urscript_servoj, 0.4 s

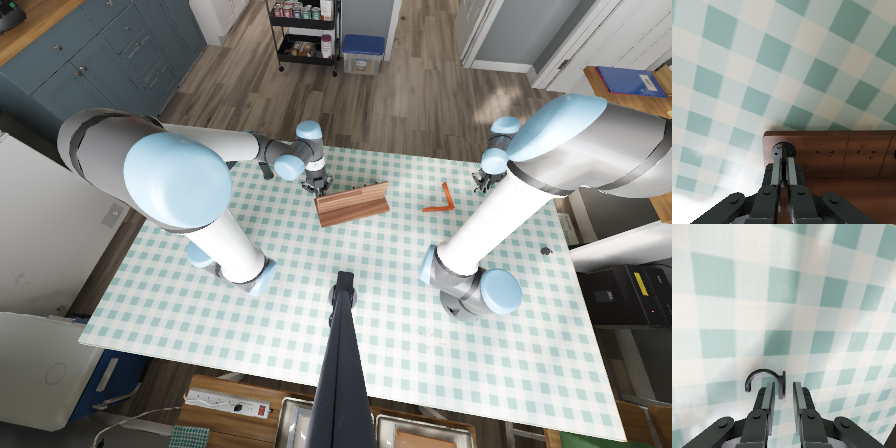R joints -20 19 118 136 111 -25, 544 -545 44, -15 -31 -94, 11 -95 30, 18. L joints 17 6 128 126 83 -140, 388 151 65, -16 -8 -98, 40 -92 0, 5. Camera -100 9 842, 42 6 -91, 15 -99 0
servoj([-0.3516, 0.3380, 2.0671, 2.3658, 1.9289, -0.4359]) # right
rq_move(202) # right
servoj([0.2953, 0.1004, 2.2359, 2.1993, 1.4533, -2.4426]) # left
rq_move(241) # left

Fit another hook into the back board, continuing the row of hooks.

servoj([-0.3512, 0.3371, 2.0696, 2.3710, 1.9293, -0.4449]) # right
rq_move(255) # right
servoj([0.2964, 0.1034, 2.2400, 2.2094, 1.4549, -2.4405]) # left
rq_move(255) # left
